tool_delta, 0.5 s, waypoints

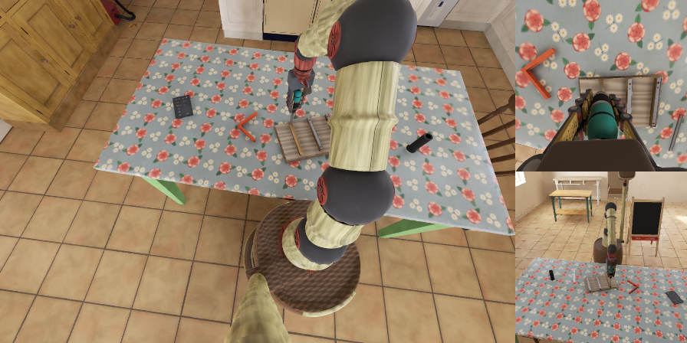R 169 704 637, 2 100 2, 97 -3 23, 34. Base. Camera 1632, 0 92 40, 100 0 0

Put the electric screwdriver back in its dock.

R500500499500500500466 B500500500
